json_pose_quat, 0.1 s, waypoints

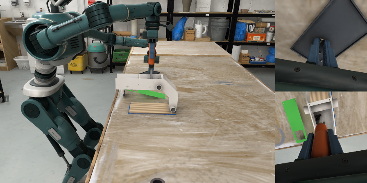R 515 -116 285, 0 0 -100, 0 -100 0, 29. L 529 453 16, -1 1 -100, -98 17 1, 10. Base. Camera 487 -1218 560, -3 92 -39, 100 4 0
{"right": {"position": [0.515, -0.116, 0.285], "rotation": [0.002, 1.000, -0.001, -0.001], "gripper": 0.029}, "left": {"position": [0.529, 0.453, 0.016], "rotation": [0.001, 0.643, -0.766, -0.004], "gripper": 0.010}, "base": [0.000, 0.000, 0.000]}

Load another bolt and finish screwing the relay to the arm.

{"right": {"position": [0.515, -0.116, 0.295], "rotation": [0.001, 1.000, -0.002, -0.001], "gripper": 0.000}, "left": {"position": [0.531, 0.454, 0.016], "rotation": [0.001, 0.643, -0.766, 0.001], "gripper": 0.011}, "base": [0.000, 0.000, -0.001]}
